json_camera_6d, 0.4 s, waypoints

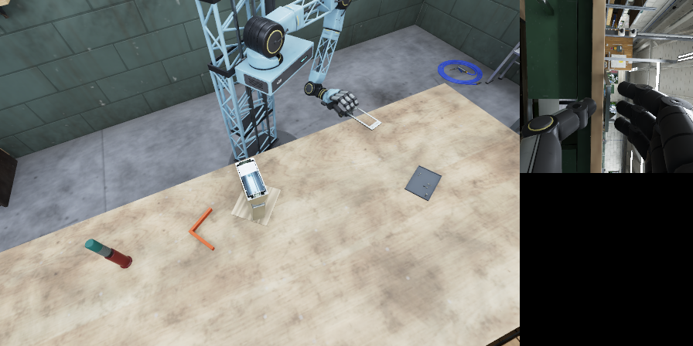R 482 -341 1355, 59 58 -55, -14 -60 -79, 28, tips 0 -27 176, 30 24 178, 0 25 178, -30 24 178. Base. Camera 970, -10 -56 -82
{"arm": {"position": [0.482, -0.341, 1.355], "rotation": [0.793, -0.546, 0.271, -0.145, -0.601, -0.786], "gripper": 0.028, "thumb": [0.000, -0.027, 0.176], "index": [0.030, 0.024, 0.178], "middle": [0.000, 0.025, 0.178], "ring": [-0.030, 0.024, 0.178]}, "base": [0.000, 0.000, 0.000]}

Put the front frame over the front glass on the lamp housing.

{"arm": {"position": [0.471, -0.353, 1.363], "rotation": [0.793, -0.546, 0.271, -0.144, -0.600, -0.786], "gripper": 0.031, "thumb": [0.000, -0.029, 0.176], "index": [0.030, 0.027, 0.178], "middle": [0.000, 0.027, 0.178], "ring": [-0.030, 0.027, 0.178]}, "base": [0.000, 0.000, 0.000]}
